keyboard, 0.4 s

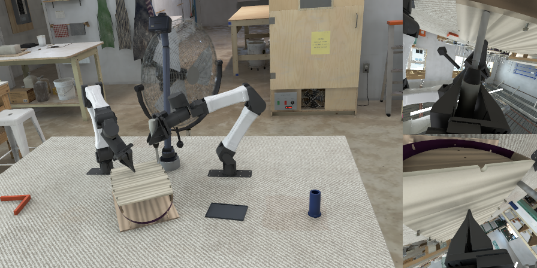R -340 723 1460, 54 78 -32, 77 -31 55, 0. L -264 630 1526, -89 28 -37, 38 0 -92, 29. Camera 852, -3 37 93, 100 8 0

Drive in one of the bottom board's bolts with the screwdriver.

L> f1 x10
